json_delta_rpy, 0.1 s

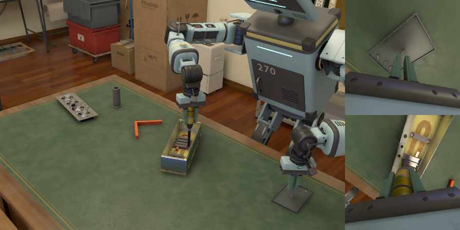R 529 -129 145, 2 3 -100, 89 -46 0, 32. L 475 334 40, 1 -1 -100, 70 -71 1, 7. Base. Camera 1550 775 918, -62 -62 -48, -71 70 2

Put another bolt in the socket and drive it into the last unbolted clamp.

{"right": {"grip": 0.00}, "left": {"grip": 0.08}}
